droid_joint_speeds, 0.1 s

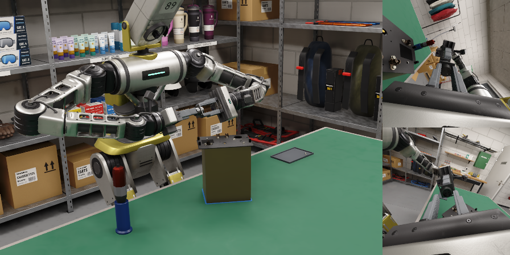R joints 71 67 -91 127 0 30 -139, 329 -41 1030, 0 100 -1, 87 1 50, 34. L joints 41 57 -56 127 -38 30 -15, 333 13 1032, 0 -100 0, -50 -1 86, 24. Torso joints 375. Base. Camera 1397 -947 1420, -73 62 -30, 66 75 -4

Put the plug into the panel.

[0.01, -0.16, 0.02, 0.00, -0.02, -0.16, 0.04, 0.69, 0.00, 0.00, 0.00, 0.00, 0.00, 0.00, 0.00, 1.00, 0.000, 0.000, 0.000, 0.00]
